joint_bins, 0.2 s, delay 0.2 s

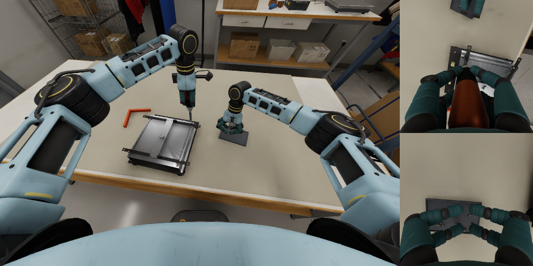R joints 70 28 -82 72 84 -88 -31, 509 -142 65, -19 6 -98, 28 96 0, 8, tips 19 -12 109, 19 12 109, -19 12 109, -19 -12 109. L joints 89 13 -80 66 86 -99 53, 547 45 231, -3 -1 -100, -100 0 3, 11, tips 19 14 130, 19 -13 130, -19 -5 129, -19 5 129. Torso joints 683. Base. Head 0 55. Camera 128 0 611, 57 0 -82, 0 -100 0

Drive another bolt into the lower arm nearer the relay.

129 116 126 108 120 139 61 18 128 128 128 128 128 128 128 128 128 128 128 128 128 128 128 129 128 128 128 0 128 128 128 128 128 128 128 128 128 128 128 128 128 128 128 128 128 128
